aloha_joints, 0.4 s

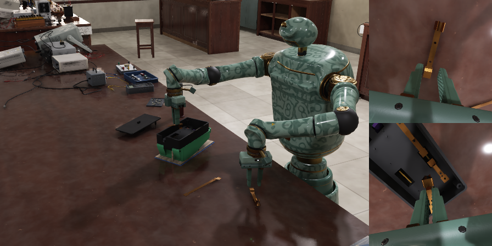R joints 94 15 -60 52 116 -128 -106, 659 -147 170, 0 11 -99, -8 99 11, 7. L joints 101 52 -101 95 115 -93 140, 539 299 64, 0 0 -100, 93 -36 0, 27. Torso joints 230. Base. Camera 1328 1400 843, -39 -84 -37, -91 42 -1
[1.763, 0.910, -1.765, 1.656, 2.015, -1.615, 2.441, 0.24, 1.633, 0.255, -1.046, 0.913, 2.026, -2.230, -1.851, 0.07, 0.230, 0.000, 0.000, 0.000]

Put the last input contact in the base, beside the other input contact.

[1.763, 0.910, -1.765, 1.656, 2.016, -1.615, 2.441, 0.24, 1.622, 0.218, -1.001, 0.796, 1.885, -2.252, -2.366, 0.00, 0.230, 0.000, 0.000, 0.000]
